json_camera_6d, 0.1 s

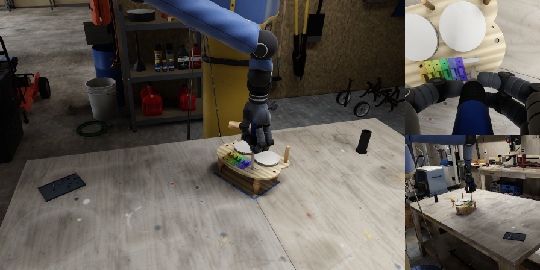R 179 43 1152, 0 87 50, 44 44 -78, 15, tips 0 -22 158, 15 15 159, -15 17 159. Base. Camera 793, 0 -87 -50
{"arm": {"position": [0.179, 0.043, 1.152], "rotation": [0.897, -0.219, 0.383, 0.441, 0.444, -0.780], "gripper": 0.015, "thumb": [0.000, -0.022, 0.158], "index": [0.015, 0.015, 0.159], "middle": [-0.015, 0.017, 0.159]}, "base": [0.000, 0.000, 0.000]}

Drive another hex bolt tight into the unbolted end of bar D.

{"arm": {"position": [0.179, 0.044, 1.152], "rotation": [0.897, -0.221, 0.384, 0.443, 0.444, -0.779], "gripper": 0.001, "thumb": [0.000, -0.004, 0.148], "index": [0.015, 0.002, 0.153], "middle": [-0.015, 0.003, 0.152]}, "base": [0.000, 0.000, 0.000]}
